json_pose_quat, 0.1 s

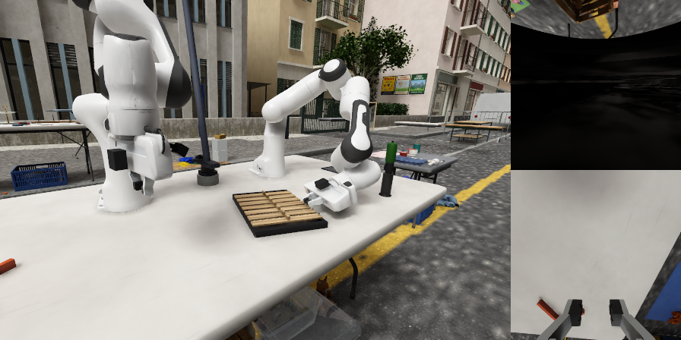R 482 -402 191, 0 0 -100, 99 17 0, 30. L 501 122 41, -34 -88 -33, 93 -36 1, 14. Camera 1008 -524 355, -76 61 -25, 62 78 2
{"right": {"position": [0.482, -0.402, 0.191], "rotation": [0.002, 0.645, 0.764, 0.000], "gripper": 0.030}, "left": {"position": [0.501, 0.122, 0.041], "rotation": [0.327, 0.675, 0.459, -0.475], "gripper": 0.014}}

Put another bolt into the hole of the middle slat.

{"left": {"position": [0.501, 0.122, 0.051]}}
